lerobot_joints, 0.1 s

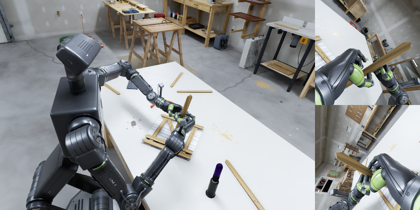R joints 23 16 -20 112 60 -47 75, 500 13 281, 0 100 5, 98 1 -21, 11, tips 17 29 106, 17 66 107, 7 45 63, -10 43 56, -22 42 51. L joints 74 52 -99 112 124 13 51, 493 21 247, 0 -100 0, -98 0 21, 24, tips 16 -20 107, 16 -74 107, 6 -43 74, -10 -40 66, -21 -39 59. Torso joints 400. Base. Camera 158 -773 942, 20 78 -59, 97 -23 4
{"right_j1.pos": 22.5, "right_j2.pos": 15.8, "right_j3.pos": -19.8, "right_j4.pos": 112.2, "right_j5.pos": 60.5, "right_j6.pos": -46.8, "right_j7.pos": 74.7, "right_grip.pos": 12, "right_thumb_x.pos": 16.9, "right_thumb_y.pos": 29.2, "right_thumb_z.pos": 106.1, "right_index_x.pos": 17.4, "right_index_y.pos": 65.9, "right_index_z.pos": 107.2, "right_middle_x.pos": 6.7, "right_middle_y.pos": 44.9, "right_middle_z.pos": 62.9, "right_ring_x.pos": -9.8, "right_ring_y.pos": 42.7, "right_ring_z.pos": 55.8, "right_little_x.pos": -21.7, "right_little_y.pos": 42.0, "right_little_z.pos": 51.2, "left_j1.pos": 74.5, "left_j2.pos": 51.9, "left_j3.pos": -98.6, "left_j4.pos": 112.2, "left_j5.pos": 123.6, "left_j6.pos": 12.9, "left_j7.pos": 50.6, "left_grip.pos": 25, "left_thumb_x.pos": 16.4, "left_thumb_y.pos": -19.6, "left_thumb_z.pos": 106.5, "left_index_x.pos": 16.4, "left_index_y.pos": -74.1, "left_index_z.pos": 107.3, "left_middle_x.pos": 6.2, "left_middle_y.pos": -43.4, "left_middle_z.pos": 73.9, "left_ring_x.pos": -9.7, "left_ring_y.pos": -40.1, "left_ring_z.pos": 65.9, "left_little_x.pos": -21.0, "left_little_y.pos": -39.1, "left_little_z.pos": 59.3, "t1.pos": 399.9, "forward.pos": 0.0, "left.pos": 0.0, "turn_left.pos": 0.0}

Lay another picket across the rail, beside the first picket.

{"right_j1.pos": 22.2, "right_j2.pos": 15.3, "right_j3.pos": -20.2, "right_j4.pos": 112.2, "right_j5.pos": 59.6, "right_j6.pos": -46.6, "right_j7.pos": 74.9, "right_grip.pos": 0, "right_thumb_x.pos": 18.2, "right_thumb_y.pos": 38.3, "right_thumb_z.pos": 102.3, "right_index_x.pos": 18.8, "right_index_y.pos": 57.4, "right_index_z.pos": 103.6, "right_middle_x.pos": 6.7, "right_middle_y.pos": 44.9, "right_middle_z.pos": 62.8, "right_ring_x.pos": -9.9, "right_ring_y.pos": 42.5, "right_ring_z.pos": 55.9, "right_little_x.pos": -21.4, "right_little_y.pos": 42.0, "right_little_z.pos": 51.2, "left_j1.pos": 74.4, "left_j2.pos": 51.9, "left_j3.pos": -98.6, "left_j4.pos": 112.2, "left_j5.pos": 123.5, "left_j6.pos": 12.9, "left_j7.pos": 50.6, "left_grip.pos": 25, "left_thumb_x.pos": 16.4, "left_thumb_y.pos": -19.4, "left_thumb_z.pos": 106.6, "left_index_x.pos": 15.9, "left_index_y.pos": -74.2, "left_index_z.pos": 107.2, "left_middle_x.pos": 6.3, "left_middle_y.pos": -43.4, "left_middle_z.pos": 74.0, "left_ring_x.pos": -9.7, "left_ring_y.pos": -40.1, "left_ring_z.pos": 66.0, "left_little_x.pos": -21.4, "left_little_y.pos": -39.1, "left_little_z.pos": 59.5, "t1.pos": 399.9, "forward.pos": 0.0, "left.pos": 0.0, "turn_left.pos": 0.0}
